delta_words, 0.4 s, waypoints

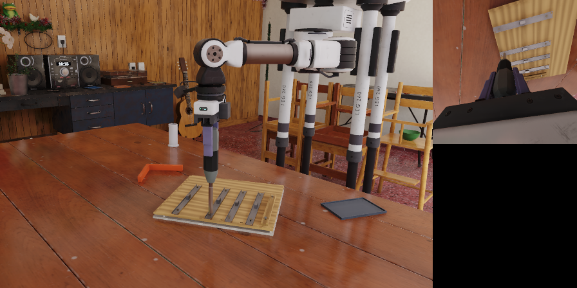R -9 241 829, 2 100 0, 27 0 96, 34. Base. Camera 439, 0 27 96, 100 -2 0

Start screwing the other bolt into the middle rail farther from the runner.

R left 1 up 1 near 1 tipaway 0 close 34 B500500500
